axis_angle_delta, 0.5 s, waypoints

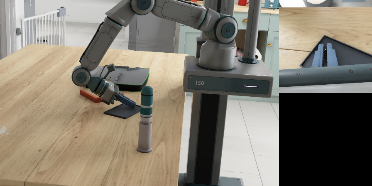R 281 -321 18, -16 86 -49, 98 17 -1, 6. Base. Camera 1964 -152 581, -95 -8 -29, -10 99 4

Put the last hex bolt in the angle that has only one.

position: -0.2 0.0 1.8; rotation: -0.97 0.24 0.04 0.5; gripper: 0.0
base: 0.0 0.0 0.0
